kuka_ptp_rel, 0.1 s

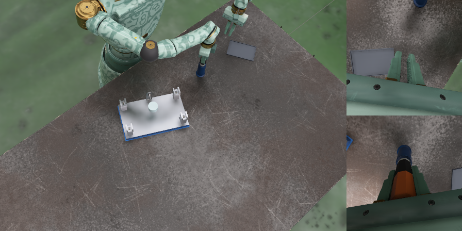R joints 97 -13 -92 67 120 -105 81, 459 138 146, 1 0 -100, -54 84 -1, 30. L joints 72 83 -69 118 -103 79 -65, 425 333 153, 12 -38 -92, -95 -31 0, 13. Torso joints 273. Base. Camera 1129 -754 1795, -29 31 -90, 65 76 6

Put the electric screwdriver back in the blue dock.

R: GRIP(0.3)
